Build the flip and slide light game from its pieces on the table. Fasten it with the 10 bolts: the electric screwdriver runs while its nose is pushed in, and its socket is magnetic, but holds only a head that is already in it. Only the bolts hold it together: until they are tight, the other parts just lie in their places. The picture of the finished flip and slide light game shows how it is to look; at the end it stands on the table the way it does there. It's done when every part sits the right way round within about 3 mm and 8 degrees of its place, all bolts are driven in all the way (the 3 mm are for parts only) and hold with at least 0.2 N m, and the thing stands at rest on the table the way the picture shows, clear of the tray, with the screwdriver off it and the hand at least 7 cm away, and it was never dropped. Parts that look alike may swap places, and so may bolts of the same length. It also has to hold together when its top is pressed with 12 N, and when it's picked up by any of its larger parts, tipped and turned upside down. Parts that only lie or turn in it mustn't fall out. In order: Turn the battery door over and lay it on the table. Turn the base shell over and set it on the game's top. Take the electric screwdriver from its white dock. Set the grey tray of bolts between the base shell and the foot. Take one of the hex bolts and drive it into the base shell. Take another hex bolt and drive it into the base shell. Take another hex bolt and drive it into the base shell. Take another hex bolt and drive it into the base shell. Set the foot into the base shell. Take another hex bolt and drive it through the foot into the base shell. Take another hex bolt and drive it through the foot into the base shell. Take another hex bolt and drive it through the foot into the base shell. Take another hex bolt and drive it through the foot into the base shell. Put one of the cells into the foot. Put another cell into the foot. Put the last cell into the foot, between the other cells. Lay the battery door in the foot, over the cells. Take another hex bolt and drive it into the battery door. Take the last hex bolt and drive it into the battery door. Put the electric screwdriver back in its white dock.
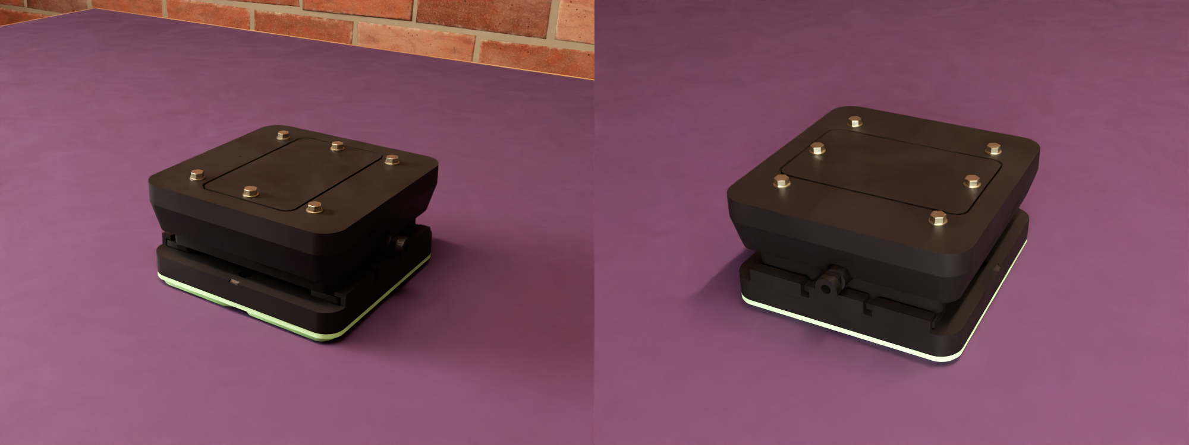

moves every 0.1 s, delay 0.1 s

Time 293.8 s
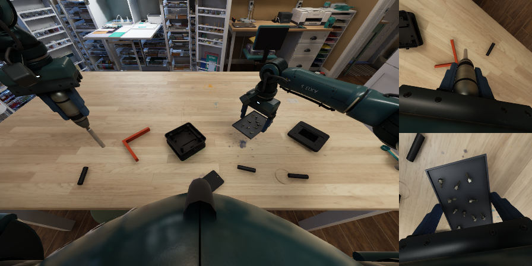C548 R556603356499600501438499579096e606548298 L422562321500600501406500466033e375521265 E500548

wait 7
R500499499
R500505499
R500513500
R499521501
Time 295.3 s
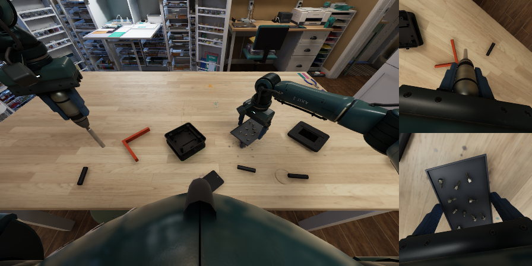C548 R556616357499600501438499579096e605554298 L422562321500600501406500466033e375521265 E500548

R499520499
R499513499
R500510498
R501505499
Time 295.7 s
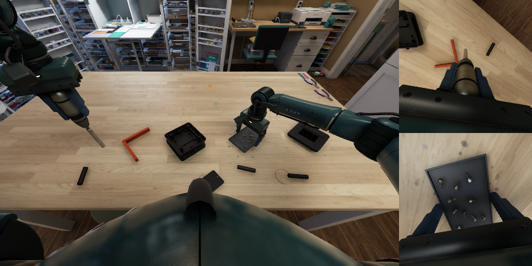C548 R556627357499600501438499579096e603559297 L422562321500600501406500466033e375521265 E500548

R501505499500500500514
R501505499500500500512
hold
hold
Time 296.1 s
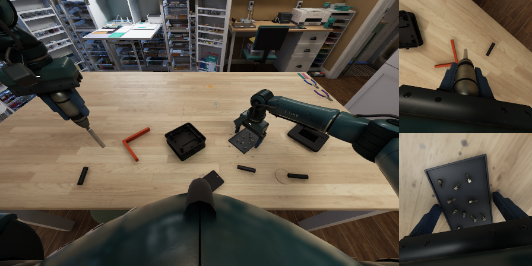C548 R556629357499600501438498579108e603559298 L422562321500600501406500466033e375521266 E500548

hold
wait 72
R501502498
R501500498
R501495498
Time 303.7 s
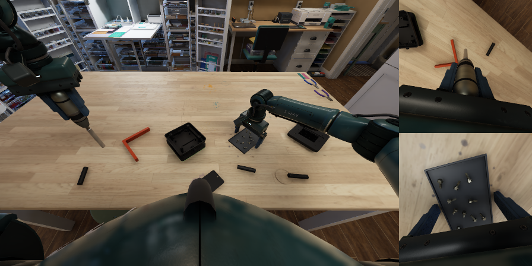C548 R556629357499600501438499579108e603559298 L422562321500600501406500466033e375521265 E500548

R500488499
R500481501500502500500
R503475503500505500500
R508473504500509500460
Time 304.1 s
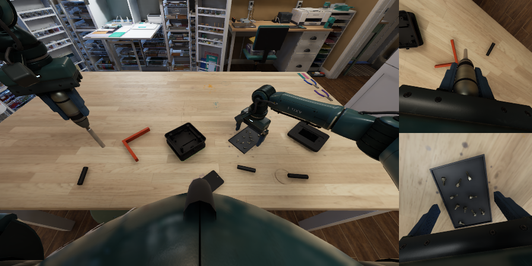C548 R557623357499600501440499580108e604557297 L422562321500600501406500466033e375521266 E500548

R513476505500515500460
R515485505500517500460
R514496504500516500500
R511506502500512500500
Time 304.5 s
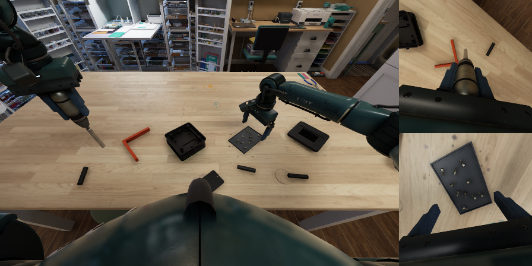C548 R562615359499600501457499590108e606554297 L422562321500600501406500466033e375521266 E500548

R506514501500507500500
R502516500500503500460
R500512500500501500460
R501507499500500500460
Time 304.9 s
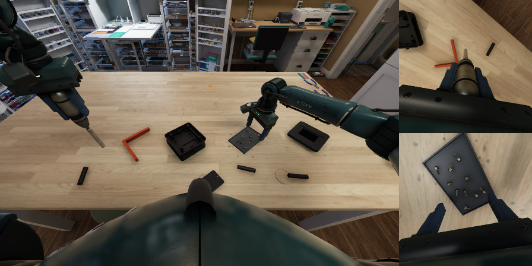C548 R564620359499600501466499594080e607555296 L422562321500600501406500466033e375521265 E500548

R501502499500500500460
R500501500500500500460
R500500500500500500460
R500500500500500500461
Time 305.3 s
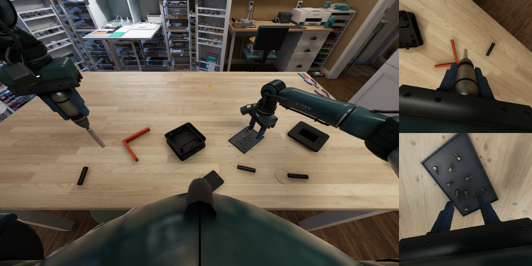C548 R564621359499600501466499594044e607556296 L422562321500600501406500466033e375521265 E500548

hold
hold
hold
hold
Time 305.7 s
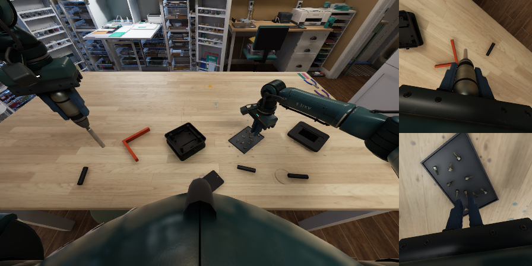C548 R564621359499600501466499594009e607556296 L422562321500600501406500466033e375521265 E500548

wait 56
R500500500500500500503
R500501500500499500503 L505499501
R500502500500499500496 L512498503
R500503501 L524498505
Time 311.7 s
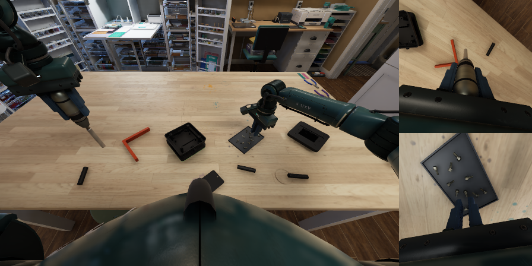C548 R564621359499600501465499594012e607556296 L423562321500600501406500465033e375521266 E500548

R500504501 L536498507
R500505501 L545498508
R500506500 L549497510e526482532
R499507500 L552497510
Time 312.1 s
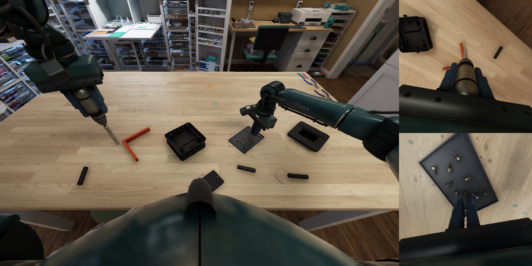C548 R564623360499600501465499594006e606557296 L436561324500600501406500466033e381516275 E500548

R499507501 L553498510
R499507501 L553498510e537485532
R500508500500499500500 L553497511
R501508499 L554497510
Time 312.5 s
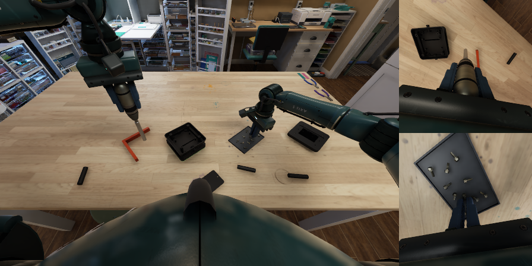C548 R564625360500600501465499594006e605558296 L458561328500600501406500466033e395509289 E500548

R501507499 L556499509e546491526
R500505499 L556499510
R500503500500500500494 L557496512
R500503500 L550499511500501499500
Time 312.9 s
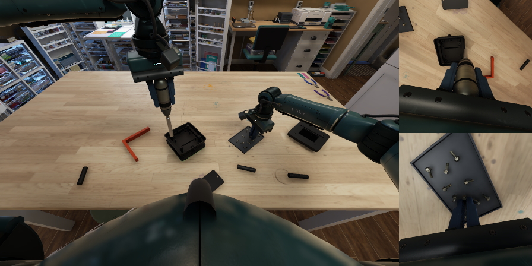C548 R564628360500600501464499593006e605559296 L481560332499600501406500466033e415505300 E500548

L542504510e539500513
L528509507
L516510505501500500500
L506510503
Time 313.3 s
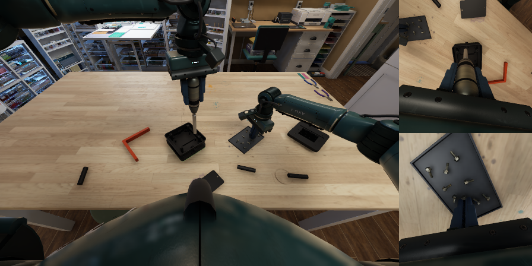C548 R564628360500600501464499593003e605559296 L499562336500600501406500466033e431505306 E500548

L501508503
L498504501
L498501501
hold
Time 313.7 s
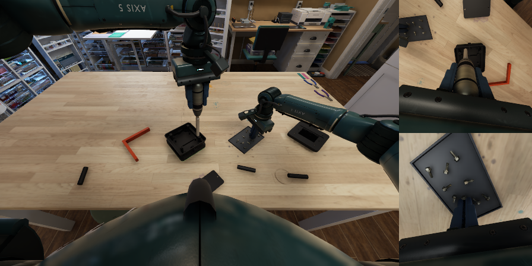C548 R564628360500600501464499593003e605559296 L501565337500600501406500466033e432507307 E500548

hold
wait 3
R500502500500500500509
R500498501
R499491501
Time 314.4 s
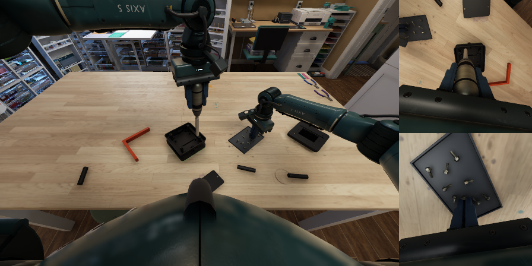C548 R564628360500600501464499593003e605559296 L500565337500600501406500466033e432507307 E500548

R498481499501501502509
R494475495501503506500
R485474492501505513500
R475477489502507520500
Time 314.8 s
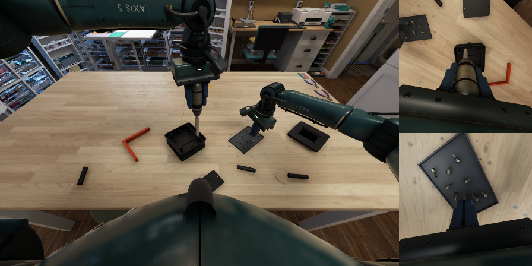C548 R563622359496600502466497594004e607557295 L500565337500600501406500466033e432507307 E500548

R465482484502510527500
R460485480501512532500
R458485479500512535500
R456484478499512539500
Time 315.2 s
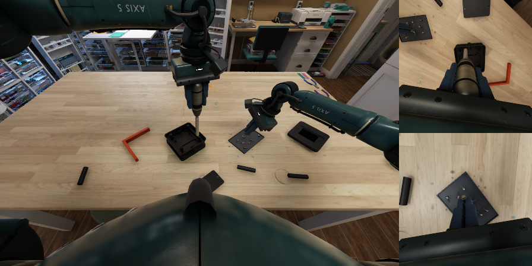C548 R550613353463593507482485597004e615559287 L500565337500600501406500466033e432507307 E500548

R455484478498511540500
R457484478496510539500
R460483479495508538500
R464485481495507536500
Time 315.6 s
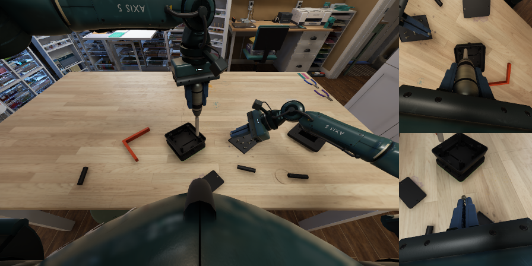C548 R532606344422560515507485599004e620568275 L500565337500600501406500466033e432507307 E500548

R465490484495505532500
R464496488496503527500
R466502494497502518500e479530496
R468508499498501510500
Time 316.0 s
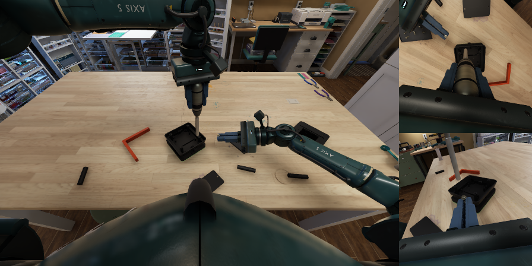C548 R518601338404521518518498598004e616582267 L500565337500600501406500466033e432507307 E500548

R470512503
R472514504500500501500
R477509504
R483505503
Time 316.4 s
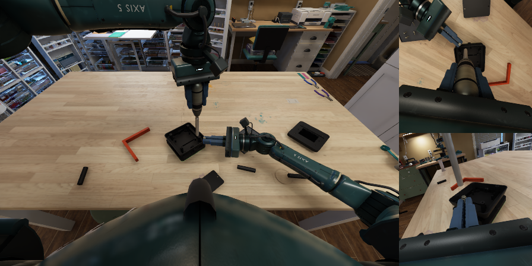C548 R505605339403512519519501598004e607590270 L500565337500600501406500466033e432507307 E500548

R489502502
R494501501
R497500500
R499500500
